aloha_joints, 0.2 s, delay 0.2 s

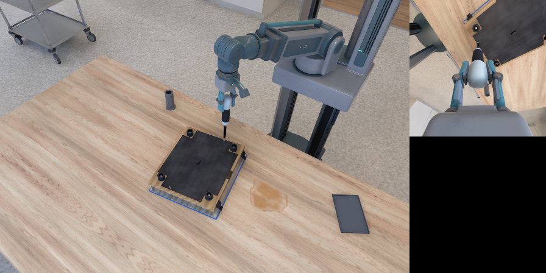R joints 15 108 28 28 0 -108 94, 525 -129 265, 0 0 -100, 94 -33 0, 36. Torso joints 605. Base. Camera 1216 299 1032, -52 -40 -76, -59 80 -2
[0.266, 1.880, 0.028, 0.028, 0.004, -1.878, 1.644, 0.37, 0.605, 0.000, 0.000, 0.000]

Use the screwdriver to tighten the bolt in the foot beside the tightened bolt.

[0.180, 1.895, 0.030, 0.030, 0.009, -1.893, 1.731, 0.00, 0.605, 0.000, 0.000, 0.000]
